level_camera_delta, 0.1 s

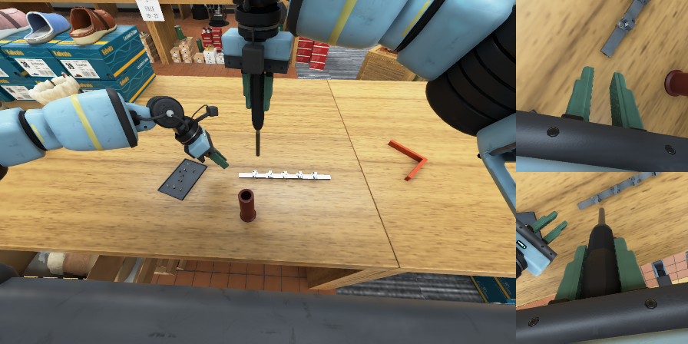R 0 212 347, 0 100 -1, 98 0 -22, 27. L -109 421 359, 52 86 -1, 35 -22 -91, 19. Base. Camera 1253, 0 80 60, 100 0 0

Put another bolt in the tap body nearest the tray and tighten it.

R500499500500500500473 L464496502489479516497 B500500500
